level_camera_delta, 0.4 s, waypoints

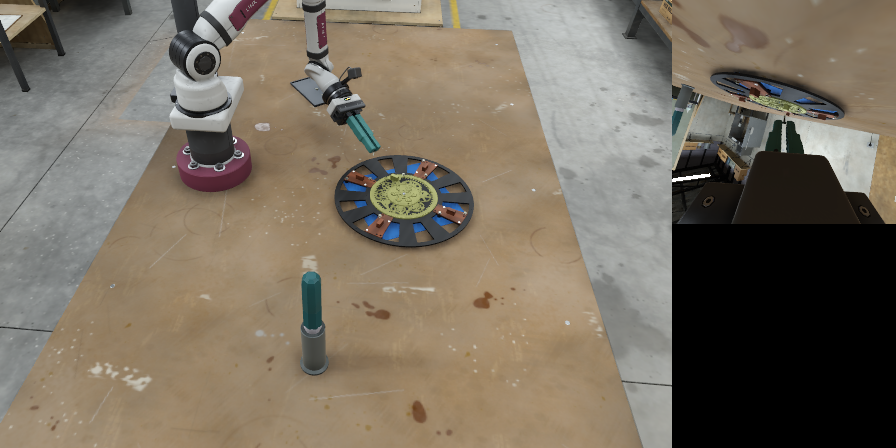R 87 741 1040, 52 41 -75, 76 18 63, 6. Camera 1563, 0 69 72, 100 0 0

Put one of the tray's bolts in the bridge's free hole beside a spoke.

R523508452513484481494
